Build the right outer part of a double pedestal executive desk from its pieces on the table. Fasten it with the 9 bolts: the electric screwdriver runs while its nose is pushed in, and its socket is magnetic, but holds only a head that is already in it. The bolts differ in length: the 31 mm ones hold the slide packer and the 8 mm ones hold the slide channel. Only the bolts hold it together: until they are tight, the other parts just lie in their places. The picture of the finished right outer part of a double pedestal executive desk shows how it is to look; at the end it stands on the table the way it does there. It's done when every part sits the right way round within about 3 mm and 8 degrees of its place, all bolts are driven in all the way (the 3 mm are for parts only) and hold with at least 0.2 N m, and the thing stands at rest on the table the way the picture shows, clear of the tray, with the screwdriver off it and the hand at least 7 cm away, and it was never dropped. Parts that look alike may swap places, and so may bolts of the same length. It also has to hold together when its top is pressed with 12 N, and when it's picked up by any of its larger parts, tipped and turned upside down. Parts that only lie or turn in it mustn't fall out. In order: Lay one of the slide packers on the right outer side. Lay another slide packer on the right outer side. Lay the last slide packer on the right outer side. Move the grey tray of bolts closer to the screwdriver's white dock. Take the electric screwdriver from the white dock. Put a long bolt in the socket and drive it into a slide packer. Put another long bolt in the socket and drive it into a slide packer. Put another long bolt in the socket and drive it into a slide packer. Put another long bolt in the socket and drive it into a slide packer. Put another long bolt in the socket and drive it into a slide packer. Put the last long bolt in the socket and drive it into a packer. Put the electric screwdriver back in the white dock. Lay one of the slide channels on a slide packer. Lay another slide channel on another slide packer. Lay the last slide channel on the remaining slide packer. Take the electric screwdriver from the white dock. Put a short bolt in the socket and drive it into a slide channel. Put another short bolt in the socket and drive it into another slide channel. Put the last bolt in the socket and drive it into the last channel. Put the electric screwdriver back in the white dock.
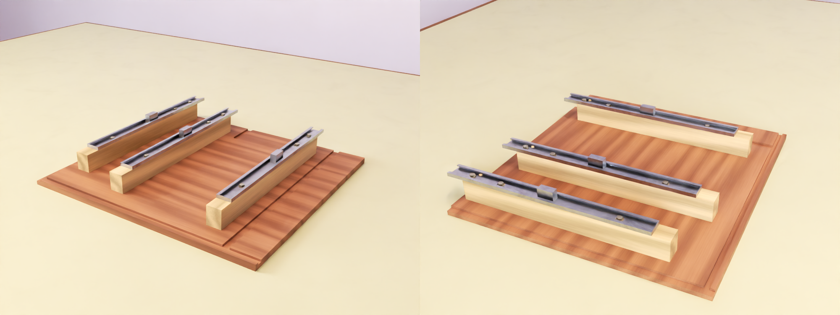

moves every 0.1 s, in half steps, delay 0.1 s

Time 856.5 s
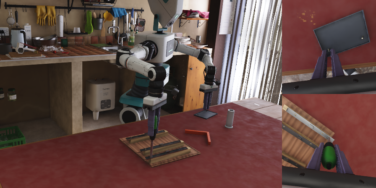C517 R521638556500600498448499415030e484568621 L620670739500600499419499442012e623590813

hold
hold
hold
hold
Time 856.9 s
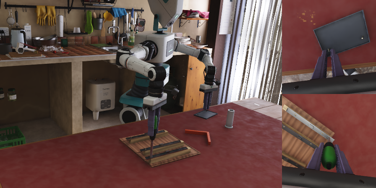C517 R521638556500600498448499415030e484568621 L620670739500600499419499442012e623590813

hold
hold
hold
hold
